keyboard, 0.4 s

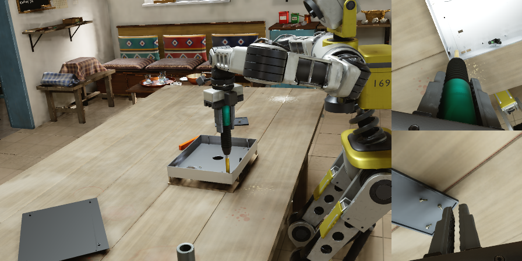R 54 587 1776, -18 98 12, -72 -5 -69, 8. L 56 438 1208, 0 100 0, 83 0 56, 31. Base. Camera 647, -3 34 94, 100 7 0

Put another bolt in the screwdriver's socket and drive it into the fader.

R> a1 f15 w34 i7 q4 j4 L> x31
